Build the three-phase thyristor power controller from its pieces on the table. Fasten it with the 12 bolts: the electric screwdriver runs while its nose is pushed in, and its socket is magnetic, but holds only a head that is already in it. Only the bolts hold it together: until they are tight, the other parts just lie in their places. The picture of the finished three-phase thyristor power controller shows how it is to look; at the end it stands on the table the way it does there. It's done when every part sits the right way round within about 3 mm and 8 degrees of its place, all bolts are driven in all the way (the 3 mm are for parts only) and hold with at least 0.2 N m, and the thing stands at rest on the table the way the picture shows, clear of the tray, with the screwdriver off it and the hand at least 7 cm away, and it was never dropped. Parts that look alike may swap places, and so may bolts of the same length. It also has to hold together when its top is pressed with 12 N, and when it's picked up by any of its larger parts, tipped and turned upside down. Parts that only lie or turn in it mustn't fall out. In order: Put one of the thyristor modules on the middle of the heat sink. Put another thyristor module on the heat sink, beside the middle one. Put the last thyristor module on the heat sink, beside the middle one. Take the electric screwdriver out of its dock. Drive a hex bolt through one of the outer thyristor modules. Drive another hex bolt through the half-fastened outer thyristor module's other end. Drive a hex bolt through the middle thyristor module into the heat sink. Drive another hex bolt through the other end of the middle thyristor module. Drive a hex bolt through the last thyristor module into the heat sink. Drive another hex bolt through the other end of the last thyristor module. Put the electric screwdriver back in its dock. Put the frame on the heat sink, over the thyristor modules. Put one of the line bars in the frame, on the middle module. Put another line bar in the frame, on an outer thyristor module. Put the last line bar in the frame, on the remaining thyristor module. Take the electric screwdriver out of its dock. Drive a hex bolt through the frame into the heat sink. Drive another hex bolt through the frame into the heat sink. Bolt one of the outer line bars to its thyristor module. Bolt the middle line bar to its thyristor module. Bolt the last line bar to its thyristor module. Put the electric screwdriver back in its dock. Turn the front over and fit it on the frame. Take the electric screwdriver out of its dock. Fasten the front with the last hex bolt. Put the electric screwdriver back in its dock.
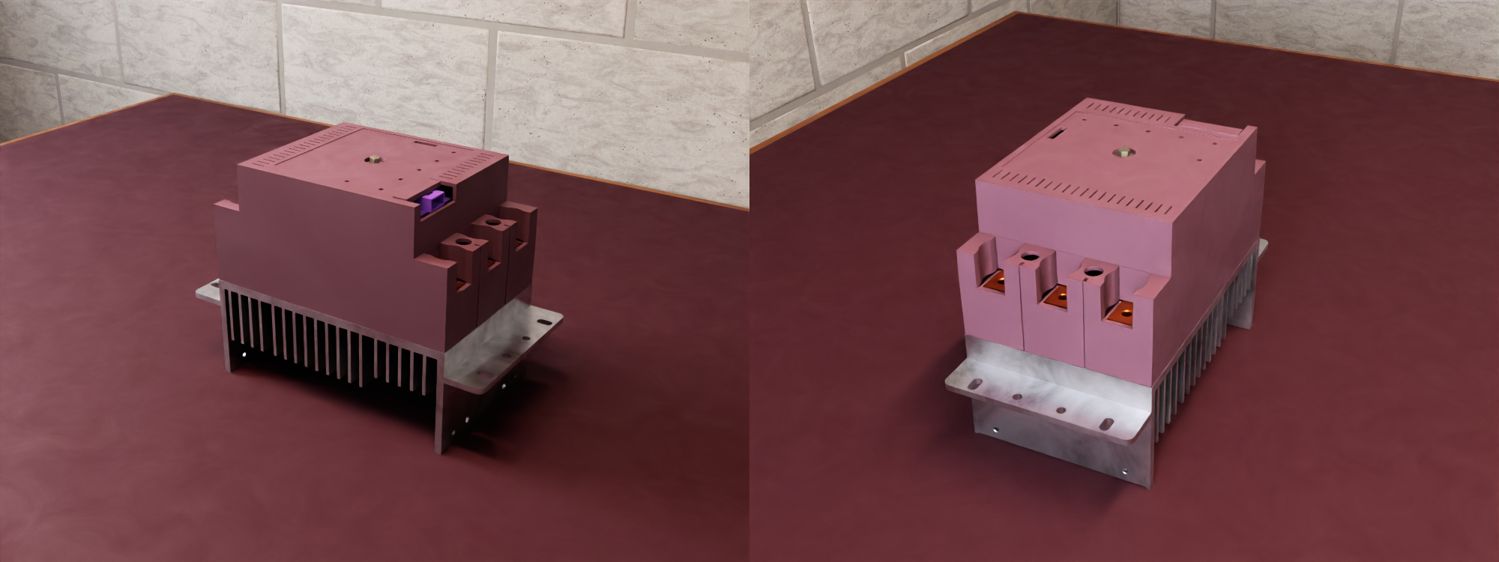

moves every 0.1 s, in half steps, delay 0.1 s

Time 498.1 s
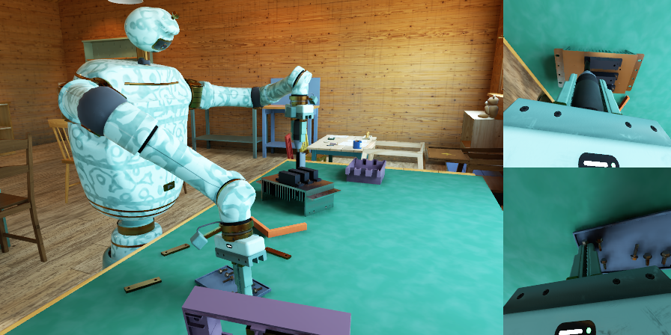C513 R493609420511599487435517575004e428512425 L542554584500600500548500412037e506518644

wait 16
L498500501
L498504501
L500508500
L500510500
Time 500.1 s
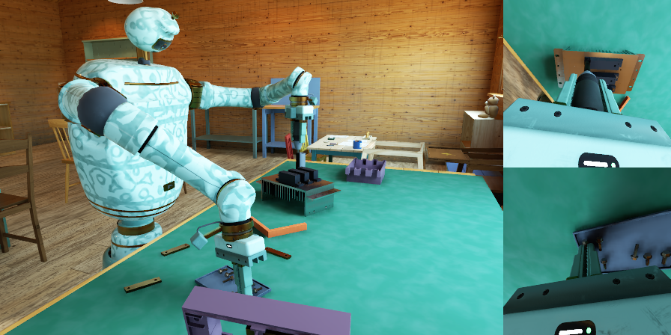C513 R493609420511599487435517575004e428512425 L542555584500600500548500412037e506518644

L497510499
L498510501
L498512501
L500512500
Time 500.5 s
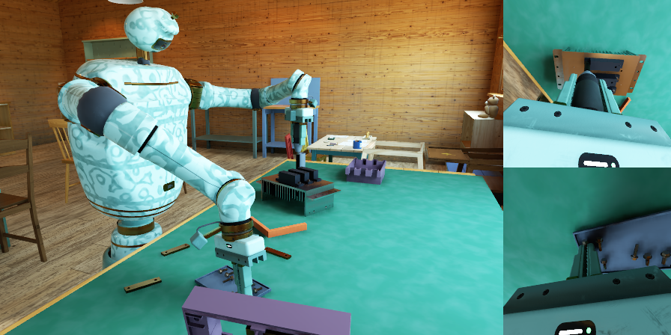C513 R493609420511599487435517575004e428512425 L542557584500600500548500412037e505519644

hold
hold
L498508501
L498510501
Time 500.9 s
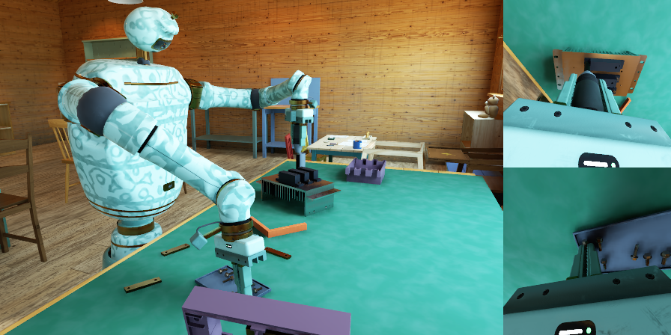C513 R493609420511599487435517575004e428512425 L542558584500600501548501412037e505519644

hold
hold
hold
L500510500
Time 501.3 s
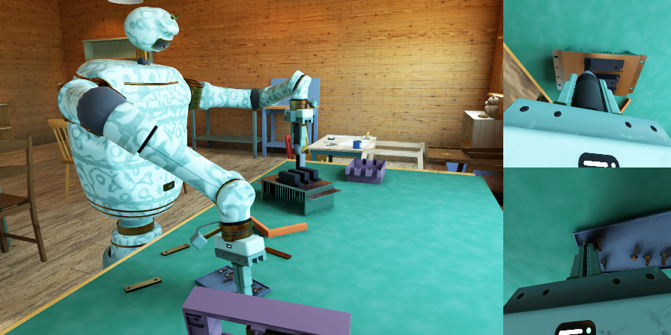C513 R493609420511599487435517575004e428512425 L542558584500600500548500412037e505520644

hold
hold
L500510500
hold
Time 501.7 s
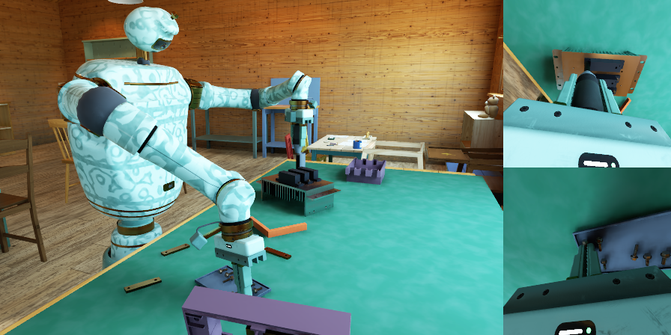C513 R493609420511599487435517575004e428512425 L542558584500600500548500412037e505520644

hold
L498510501
hold
L500510500
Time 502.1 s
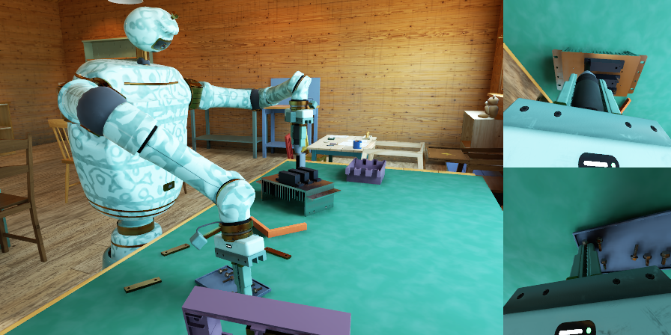C513 R493609420511599487435517575004e428512425 L542558584500600500548500412037e505520644

L500510500
hold
hold
L500510500
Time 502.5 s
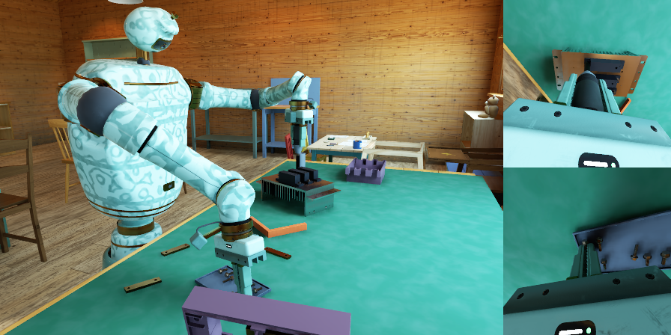C513 R493609420511599487435517575004e428512425 L542559584500600500548500412037e505520644

hold
L500510500
hold
L498510501
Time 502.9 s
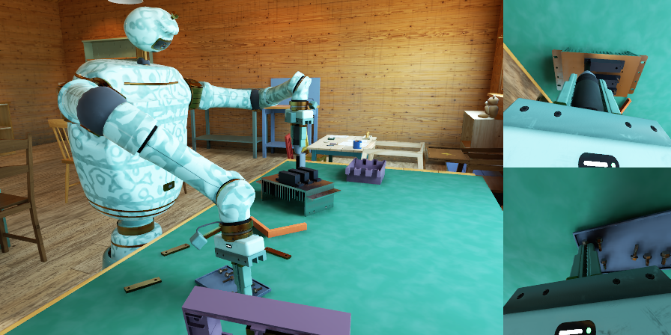C513 R493609420511599487435517575004e428512425 L542559584500600500548500412037e505520644

hold
L500510500500500500500
L500510500
hold
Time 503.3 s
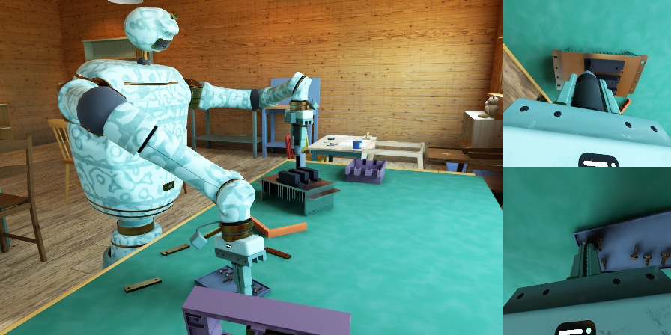C513 R493609420511599487435517575004e428512425 L542559584500600501548500412037e505520644

L500510500
hold
L500510500
hold
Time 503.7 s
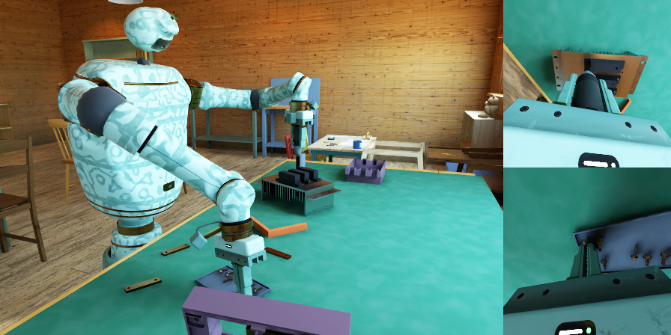C513 R493609420511599487435517575004e428512425 L542559584500600501548501412037e505520644

L498510501
hold
hold
L500512500
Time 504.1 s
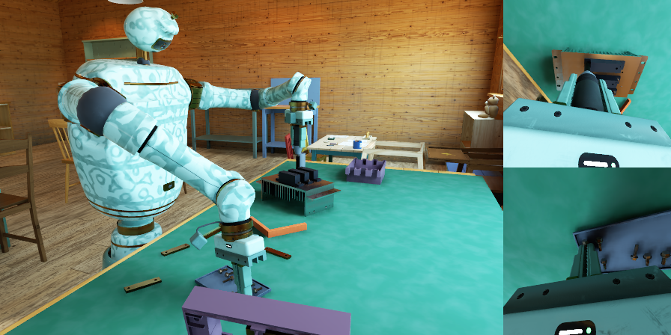C513 R493609420511599487435517575004e428512425 L542559584500600500548500413037e505520644

hold
L500510500
hold
hold
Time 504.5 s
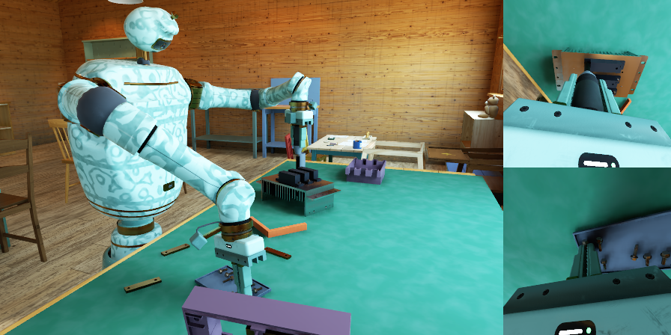C513 R493609420511599487435517575004e428512425 L542559584500600501548501412037e505520644

hold
hold
hold
Le496480506
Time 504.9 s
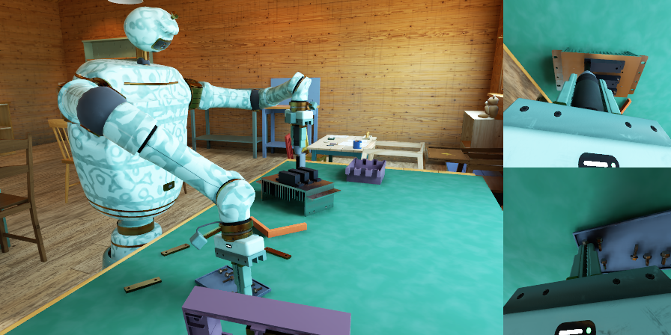C513 R493609420511599487435517575004e428512425 L542559584500600501548500412037e505520644

Re497504499
hold
hold
hold
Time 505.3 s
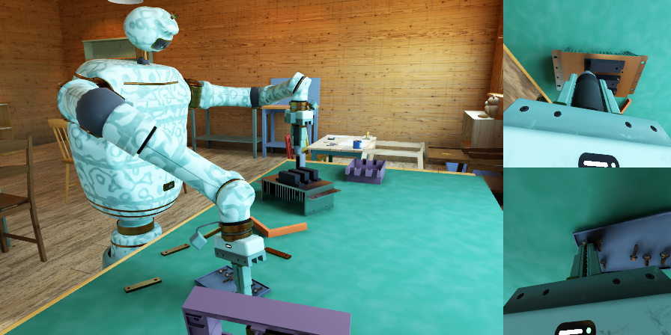C513 R493609420511599487435517575004e428513425 L542559584500600501548501412037e505518645

hold
hold
hold
hold
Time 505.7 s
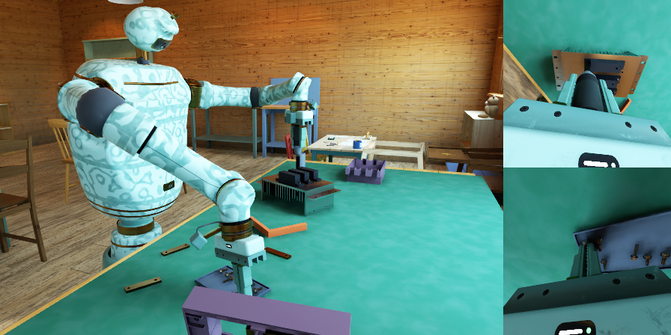C513 R493609420511599487435517575004e428513425 L542559584500600500548500412037e505518645

hold
hold
hold
hold
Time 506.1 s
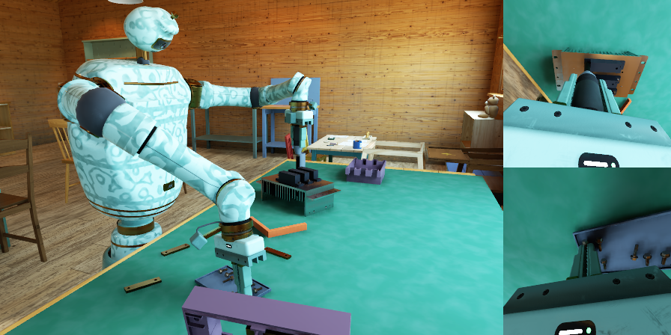C513 R493609420511599487435517575004e428513425 L542559584500600500548500412037e505518645

hold
hold
hold
hold
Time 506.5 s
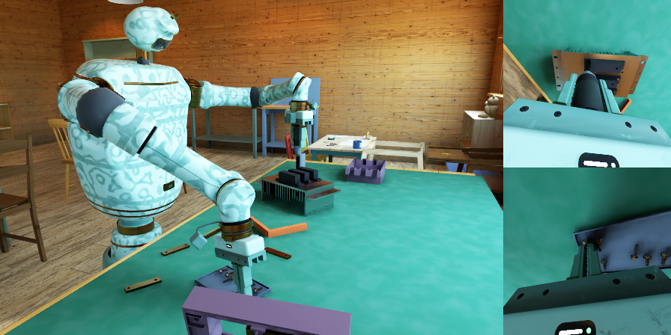C513 R493609420511599487435517575004e428513425 L542559584500600500548500412037e505518645

hold
hold
hold
hold
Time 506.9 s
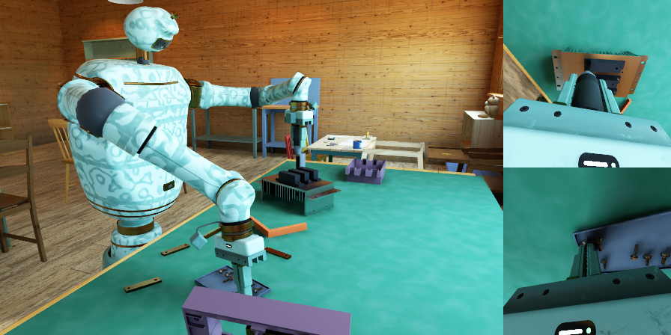C513 R493609420511599487435517575004e428513425 L542559584500600500548500412037e505518645

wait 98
R501496502 L500508500
R499488503 L500502500
R499478507502494499500 L500490500
R499470518506480498500 L497472499
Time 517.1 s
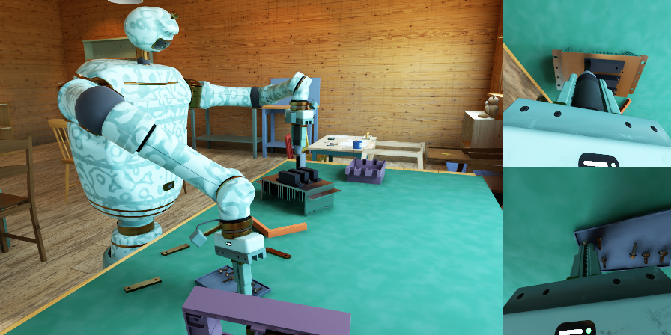C513 R493607421511599487435517574004e427512425 L542559584500600501548501412037e505517645

R501466528508466494500 L498456494
R501468537509450492500 L494442485500498500500
R501474543512438488500 L488446472500494500500
R505478548513432484500 L478456455500490500500
